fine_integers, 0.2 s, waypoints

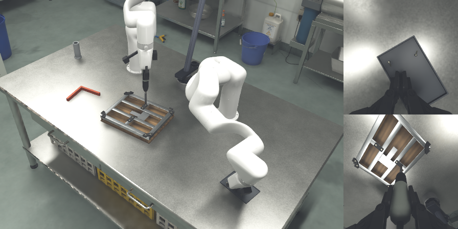R 322 -15 1005, 2 0 -100, -66 -75 -1, 31. L 455 624 792, -27 -33 -91, -78 63 0, 6. Camera 1370 960 1989, -60 -46 -66, -63 78 3
32186,-1463,100513,-29282,11145,-208,3081,45542,62377,79187,11755,-24720,2598,636

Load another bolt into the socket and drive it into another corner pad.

32186,-1463,100413,-29273,11147,-203,0,45463,62323,78894,11720,-24701,2580,590
